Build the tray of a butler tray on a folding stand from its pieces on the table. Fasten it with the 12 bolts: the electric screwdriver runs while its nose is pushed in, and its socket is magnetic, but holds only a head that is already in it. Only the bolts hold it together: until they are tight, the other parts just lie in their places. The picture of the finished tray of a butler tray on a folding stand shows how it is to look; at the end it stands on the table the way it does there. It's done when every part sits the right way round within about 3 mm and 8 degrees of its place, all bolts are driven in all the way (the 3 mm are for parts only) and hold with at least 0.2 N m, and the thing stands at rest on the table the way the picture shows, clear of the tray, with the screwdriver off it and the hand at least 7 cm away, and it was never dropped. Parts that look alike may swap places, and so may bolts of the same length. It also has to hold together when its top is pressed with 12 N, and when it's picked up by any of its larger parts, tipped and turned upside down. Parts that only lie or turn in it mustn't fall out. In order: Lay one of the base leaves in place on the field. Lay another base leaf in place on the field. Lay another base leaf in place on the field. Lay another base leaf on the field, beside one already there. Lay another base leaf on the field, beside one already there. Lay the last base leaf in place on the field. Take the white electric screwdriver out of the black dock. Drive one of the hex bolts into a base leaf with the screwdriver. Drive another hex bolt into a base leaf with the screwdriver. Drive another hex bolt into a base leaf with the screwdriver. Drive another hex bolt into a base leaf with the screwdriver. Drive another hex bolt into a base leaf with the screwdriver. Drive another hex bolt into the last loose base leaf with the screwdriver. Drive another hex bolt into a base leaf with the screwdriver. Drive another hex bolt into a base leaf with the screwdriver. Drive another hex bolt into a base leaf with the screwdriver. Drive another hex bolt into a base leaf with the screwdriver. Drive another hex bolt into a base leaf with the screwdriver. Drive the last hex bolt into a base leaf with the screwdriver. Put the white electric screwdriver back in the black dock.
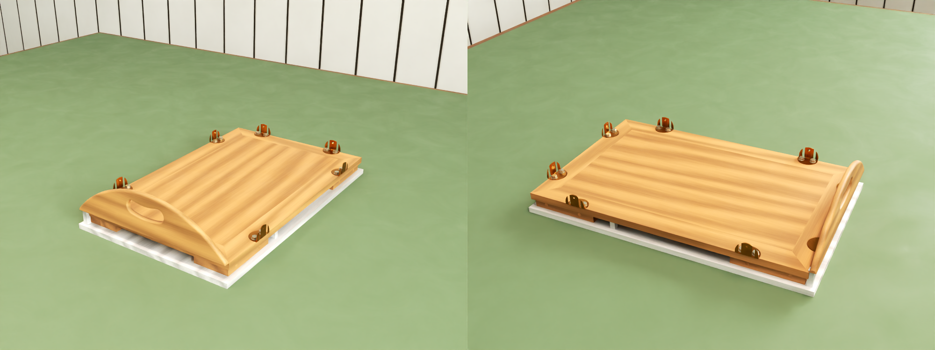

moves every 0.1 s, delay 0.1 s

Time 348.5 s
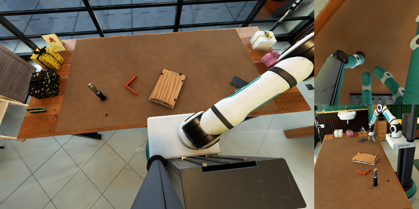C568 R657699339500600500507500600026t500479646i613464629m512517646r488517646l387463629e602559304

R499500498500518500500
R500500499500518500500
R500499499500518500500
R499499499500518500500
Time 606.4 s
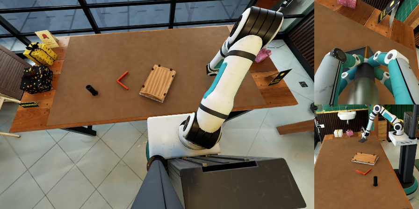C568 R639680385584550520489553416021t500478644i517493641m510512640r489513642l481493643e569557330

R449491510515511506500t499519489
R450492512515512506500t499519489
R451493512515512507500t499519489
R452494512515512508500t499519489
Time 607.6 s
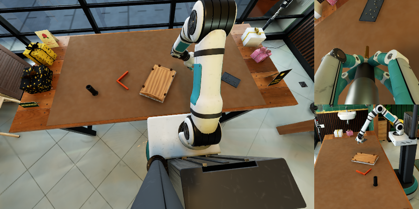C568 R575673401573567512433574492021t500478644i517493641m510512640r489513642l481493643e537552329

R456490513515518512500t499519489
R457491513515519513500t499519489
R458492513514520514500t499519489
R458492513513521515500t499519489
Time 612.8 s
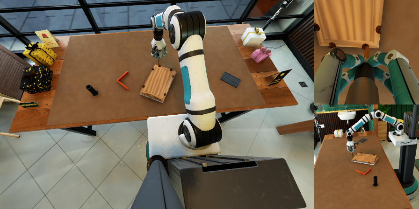C568 R506675424504600497475504597021t500478644i517493641m510512641r489513642l481493643e526565338

R501500499t499519489
R501499499t499519489
Rt499519489
Rt499519489
Rt499519489
R501498499t499519489
Rt499519489
Rt499519489
Rt499519489
Rt499519489
Rt499519489
Rt499519489
Rt499519489
Rt499519489
Rt499519489
Rt499519489
Rt499519489
R501499499t499519489
R501500499t499519489
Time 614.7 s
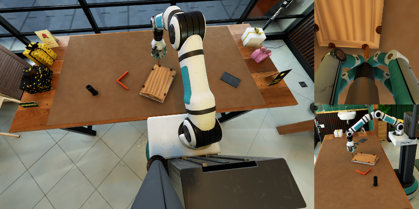C568 R506675424504600497475504597021t500478644i517493641m510512641r489513642l481493643e526565338

R501501499t499519489
Rt499519489
Rt499519489
Rt499519489
Rt499519489
Rt499519489
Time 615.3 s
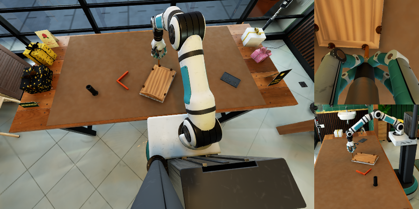C568 R506676424504600497475504597021t500478644i517493641m510512641r489513642l481493643e526565338

Rt499519489
Rt499519489
Rt499519489
Rt499519489i478505486
Rt499519489
Rt499519489
Rt499519489
Rt499519489
Rt499519489
Rt499519489
Rt499519489
Rt499519489
Rt499519489
Rt499519489
Rt499519489
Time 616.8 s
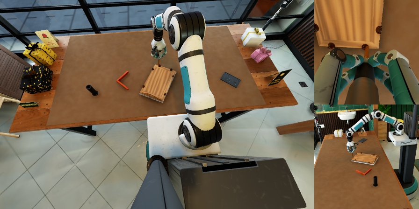C568 R506676424504600497475504597021t500478644i517493641m510512641r489513642l481493643e526566338

Rt499519489
Rt499519489
Rt499519489
Rt499519489
Rt499519489
Rt499519489
Rt499519489
Rt499519489
Rt499519489
Rt499519489
R501503498t499519489
R501506498t499519489
Rt499519489
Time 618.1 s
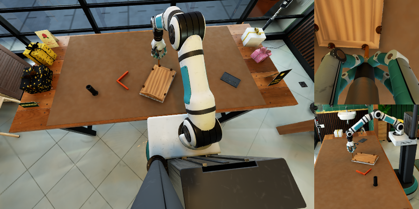C568 R506676424504600497475504597021t500478644i517493641m510512640r489513642l481493643e526566339

R500504498t499519489
Rt499519489
R501504499t499519489
Rt499519489
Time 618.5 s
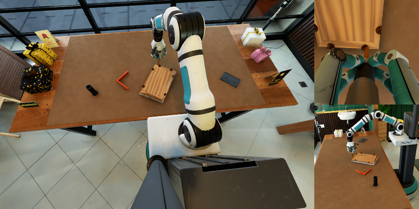C568 R505677424504600497475504597020t500478644i517493641m509512640r489513642l481493643e526566339

Rt499519489
R501504499t499519489
Rt499519489
R501504498t499519489
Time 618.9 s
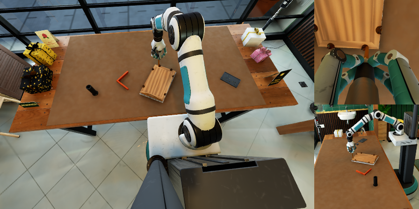C568 R505677425504600497475504597020t500478644i517493641m510512640r489513642l481493643e526566339

Rt499519489
R501504498t499519489
Rt499519489
R501504499t499519489
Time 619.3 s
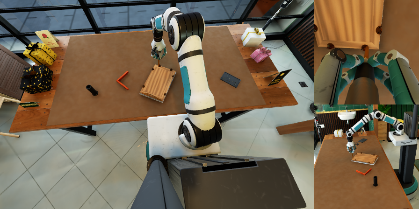C568 R505677424504600497475504597020t500478644i517493641m509512640r489513642l481493643e526566339

Rt499519489l527505482
R502504499t499519489
Rt499519489
Rt499519489
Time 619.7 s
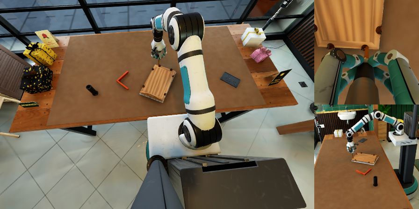C568 R505677425504600497475504597020t500478644i517493641m510512640r489513642l481493643e526567339

Rt499519489
R501504499t499519489
Rt499519489
Rt499519489r512480483
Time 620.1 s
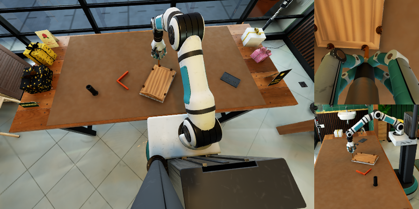C568 R505677425504600497475504597020t500478644i517493641m510512640r489513642l481493643e526567339

Rt499519489
R502504498t499519489i479506486
Rt499519489
Rt499519489
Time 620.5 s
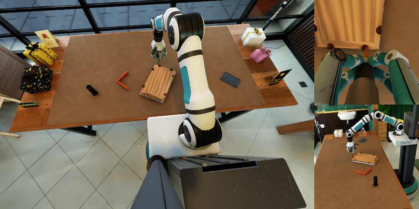C568 R506678425504600497475504597020t500478644i517493641m510512640r489513642l481493643e526567339

Rt499519489
R501501498t499519489i479508486l527502482
R501497498t499519488i479510485m485486485r509478483l527500482
R501497499500500500500t499519488
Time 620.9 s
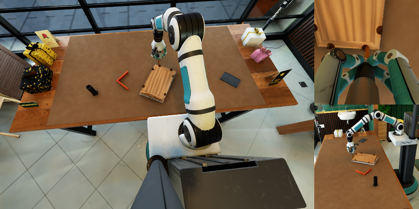C568 R506677424504600497475504597021t500478644i517492641m511511640r491514641l481494643e526566339

Rt499519488
Rt499519489
Rt499519489
Rt499519489
